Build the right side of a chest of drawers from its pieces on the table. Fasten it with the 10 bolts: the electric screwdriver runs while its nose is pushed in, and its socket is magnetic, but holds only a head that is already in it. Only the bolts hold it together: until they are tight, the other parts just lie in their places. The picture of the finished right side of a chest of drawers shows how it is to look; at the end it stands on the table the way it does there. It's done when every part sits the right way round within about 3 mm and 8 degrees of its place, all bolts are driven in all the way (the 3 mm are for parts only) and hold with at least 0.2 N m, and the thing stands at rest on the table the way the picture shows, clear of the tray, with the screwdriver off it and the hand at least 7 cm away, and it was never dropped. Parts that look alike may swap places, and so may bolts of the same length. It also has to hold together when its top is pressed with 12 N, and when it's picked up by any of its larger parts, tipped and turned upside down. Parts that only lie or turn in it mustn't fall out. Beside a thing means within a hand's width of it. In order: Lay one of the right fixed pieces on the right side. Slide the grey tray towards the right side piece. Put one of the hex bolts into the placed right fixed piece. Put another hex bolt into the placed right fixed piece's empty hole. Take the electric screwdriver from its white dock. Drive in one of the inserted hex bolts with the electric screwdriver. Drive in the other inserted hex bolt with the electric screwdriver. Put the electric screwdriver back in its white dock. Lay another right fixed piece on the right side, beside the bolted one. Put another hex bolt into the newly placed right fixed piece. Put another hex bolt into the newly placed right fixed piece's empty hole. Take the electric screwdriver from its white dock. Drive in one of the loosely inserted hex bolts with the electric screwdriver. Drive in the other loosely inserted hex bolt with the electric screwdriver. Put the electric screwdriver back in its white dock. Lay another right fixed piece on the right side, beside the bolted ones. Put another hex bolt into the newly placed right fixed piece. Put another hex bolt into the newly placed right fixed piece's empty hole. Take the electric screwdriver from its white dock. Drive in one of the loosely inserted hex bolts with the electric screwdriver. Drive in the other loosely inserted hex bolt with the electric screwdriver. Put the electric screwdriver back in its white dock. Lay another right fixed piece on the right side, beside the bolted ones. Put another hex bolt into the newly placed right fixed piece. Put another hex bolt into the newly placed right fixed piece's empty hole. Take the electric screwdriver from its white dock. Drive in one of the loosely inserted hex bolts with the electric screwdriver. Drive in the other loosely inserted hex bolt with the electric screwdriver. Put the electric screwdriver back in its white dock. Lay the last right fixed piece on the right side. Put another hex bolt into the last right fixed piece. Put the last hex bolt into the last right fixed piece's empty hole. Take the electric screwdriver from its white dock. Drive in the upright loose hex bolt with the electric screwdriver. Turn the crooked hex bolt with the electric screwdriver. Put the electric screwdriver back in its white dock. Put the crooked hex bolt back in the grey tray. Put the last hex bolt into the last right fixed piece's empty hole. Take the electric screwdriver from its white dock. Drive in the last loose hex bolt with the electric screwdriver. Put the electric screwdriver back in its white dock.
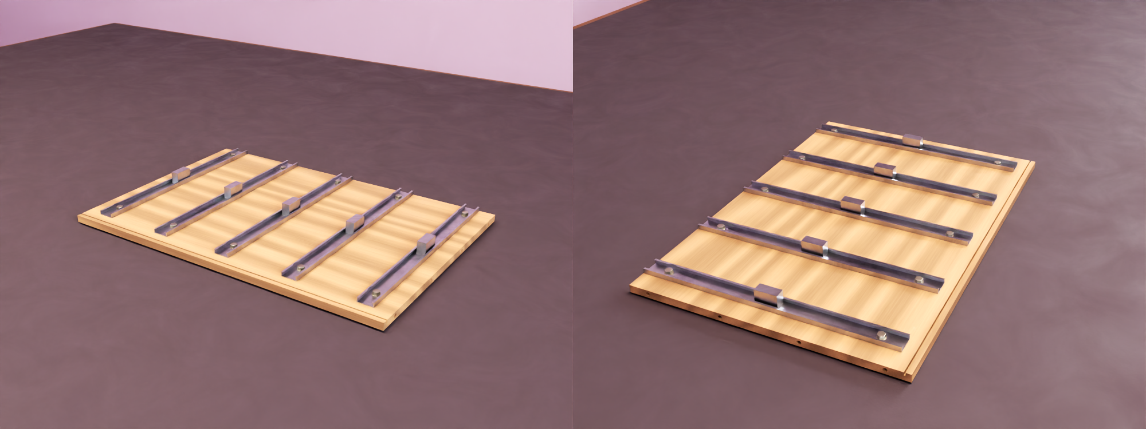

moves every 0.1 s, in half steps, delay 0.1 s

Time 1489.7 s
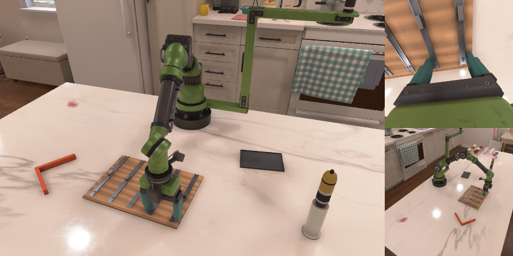C533 R479657383501600500593500463080e490561450

hold
hold
hold
hold
hold
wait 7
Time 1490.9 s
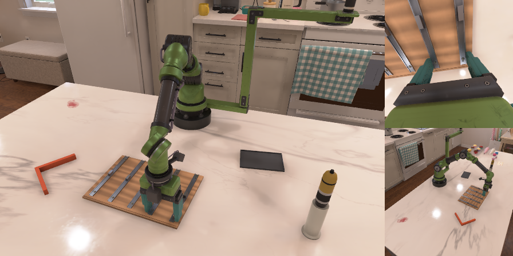C533 R479657383501600500593499463080e490561450

hold
hold
hold
hold
hold
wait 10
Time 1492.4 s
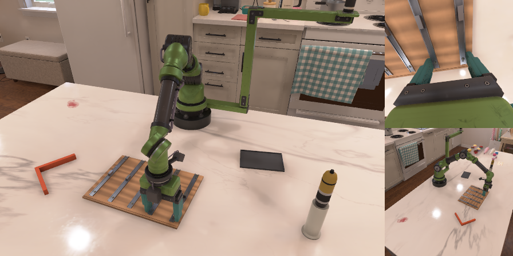C533 R479657383501600500593499463080e490561450

hold
hold
hold
hold
hold
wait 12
